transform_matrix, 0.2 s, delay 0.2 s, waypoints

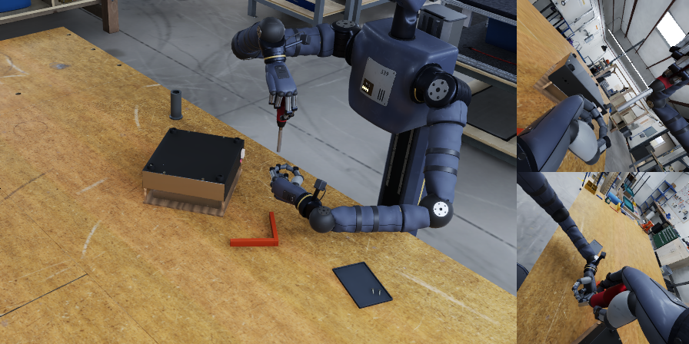R 482 11 303, 0 -10 -100, 17 98 -9, 22, tips 15 30 123, 24 66 125, 6 67 125, -10 42 56, -22 42 51. L 468 31 133, -58 -80 13, -81 59 -2, 0, tips 19 -39 106, 19 -51 108, 6 -45 63, -10 -43 56, -22 -42 51. Base. Camera 1475 1273 1152, -49 -67 -55, -83 56 6
right matrix: -0.985 0.170 -0.003 0.482 0.170 0.981 -0.096 0.011 -0.013 -0.095 -0.995 0.303; gripper: 0.022; thumb: 0.015 0.030 0.123; index: 0.024 0.066 0.125; middle: 0.006 0.067 0.125; ring: -0.010 0.042 0.056; little: -0.022 0.042 0.051
left matrix: 0.060 -0.810 -0.583 0.468 0.112 0.586 -0.803 0.031 0.992 -0.017 0.126 0.133; gripper: 0.000; thumb: 0.019 -0.039 0.106; index: 0.019 -0.051 0.108; middle: 0.006 -0.045 0.063; ring: -0.010 -0.043 0.056; little: -0.022 -0.042 0.051
base: 0.000 0.000 0.000

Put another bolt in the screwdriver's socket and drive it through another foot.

right matrix: -0.993 0.118 0.002 0.476 0.118 0.988 -0.096 0.025 -0.013 -0.095 -0.995 0.298; gripper: 0.008; thumb: 0.015 0.049 0.117; index: 0.022 0.059 0.122; middle: 0.005 0.060 0.122; little: -0.021 0.041 0.051
left matrix: 0.094 -0.821 -0.564 0.467 0.138 0.571 -0.809 0.019 0.986 -0.002 0.167 0.136; thumb: 0.020 -0.050 0.100; index: 0.021 -0.041 0.101; ring: -0.010 -0.042 0.056; little: -0.021 -0.041 0.052
